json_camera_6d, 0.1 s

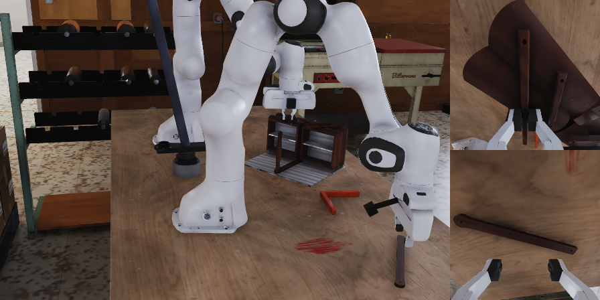R 455 213 1200, -3 94 35, 4 -34 94, 60. L 244 -130 1833, -3 94 35, 100 1 7, 8. Camera 674, 3 -94 -34
{"right": {"position": [0.455, 0.213, 1.200], "rotation": [-0.999, -0.040, 0.027, 0.039, -0.345, 0.938], "gripper": 0.060}, "left": {"position": [0.244, -0.130, 1.833], "rotation": [-0.061, -0.346, 0.936, 0.998, 0.008, 0.068], "gripper": 0.008}}

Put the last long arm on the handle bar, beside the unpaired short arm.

{"right": {"position": [0.455, 0.213, 1.199], "rotation": [-0.999, -0.041, 0.027, 0.039, -0.344, 0.938], "gripper": 0.060}, "left": {"position": [0.244, -0.133, 1.833], "rotation": [-0.061, -0.337, 0.939, 0.998, -0.005, 0.063], "gripper": 0.000}}
